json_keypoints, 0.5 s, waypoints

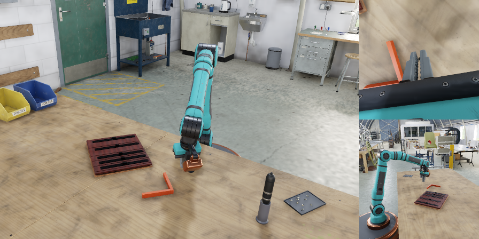R 644 216 80, -18 -21 -96, -76 65 0, 7. Base. Camera 1671 808 858, -77 -47 -43, -54 84 5
{"arm": {"points": [665.4, 241.9, 195.4, 653.6, 207.6, 80.3, 633.4, 224.8, 80.3]}, "base": [0.0, 0.0, 0.000]}

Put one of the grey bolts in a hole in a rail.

{"arm": {"points": [578.7, 418.5, 192.2, 562.2, 398.0, 74.4, 552.4, 423.3, 74.5]}}
